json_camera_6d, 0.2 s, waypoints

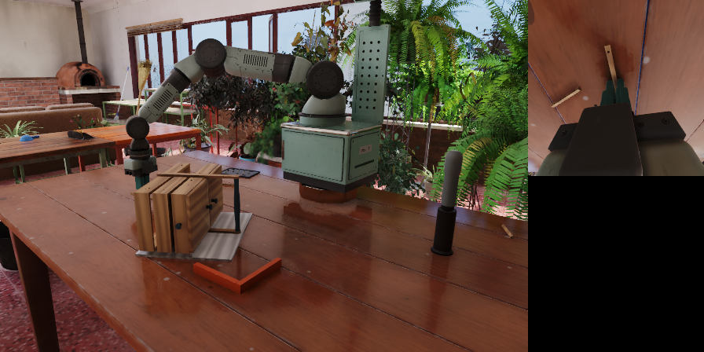R -404 59 1263, 1 96 27, -58 22 -79, 6. Camera 1165, -1 -96 -27
{"arm": {"position": [-0.404, 0.059, 1.263], "rotation": [0.816, 0.148, -0.559, -0.578, 0.220, -0.786], "gripper": 0.006}}

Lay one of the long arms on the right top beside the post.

{"arm": {"position": [-0.404, 0.053, 1.261], "rotation": [0.816, 0.148, -0.559, -0.578, 0.220, -0.786], "gripper": 0.000}}
